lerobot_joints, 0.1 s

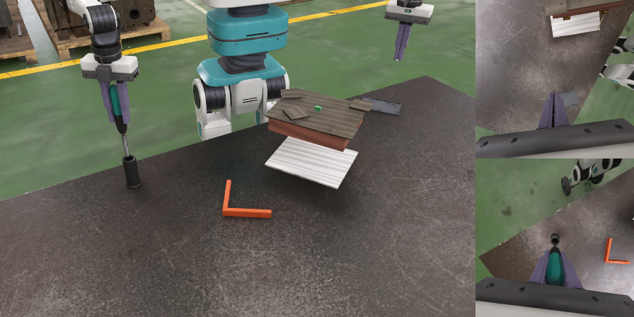R joints 96 78 -93 88 -89 93 -141, 432 -513 236, 0 -1 -100, 49 87 0, 27. L joints 66 73 -53 110 -92 106 -15, 399 390 263, 0 1 -100, -76 -65 0, 2. Torso joints 409. Base. Camera 1434 -547 802, -76 28 -59, 34 94 0
{"right_j1.pos": 95.5, "right_j2.pos": 78.3, "right_j3.pos": -92.6, "right_j4.pos": 87.7, "right_j5.pos": -89.3, "right_j6.pos": 92.8, "right_j7.pos": -141.4, "right_grip.pos": 21, "left_j1.pos": 66.2, "left_j2.pos": 73.2, "left_j3.pos": -52.9, "left_j4.pos": 110.0, "left_j5.pos": -92.0, "left_j6.pos": 105.9, "left_j7.pos": -15.4, "left_grip.pos": 1, "t1.pos": 408.5, "forward.pos": 0.0, "left.pos": 0.0, "turn_left.pos": 0.0}

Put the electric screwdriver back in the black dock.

{"right_j1.pos": 94.2, "right_j2.pos": 78.9, "right_j3.pos": -93.0, "right_j4.pos": 88.8, "right_j5.pos": -89.4, "right_j6.pos": 91.1, "right_j7.pos": -140.9, "right_grip.pos": 0, "left_j1.pos": 66.1, "left_j2.pos": 73.3, "left_j3.pos": -52.9, "left_j4.pos": 110.1, "left_j5.pos": -92.0, "left_j6.pos": 105.9, "left_j7.pos": -15.5, "left_grip.pos": 0, "t1.pos": 408.6, "forward.pos": -0.1, "left.pos": 0.1, "turn_left.pos": 0.0}
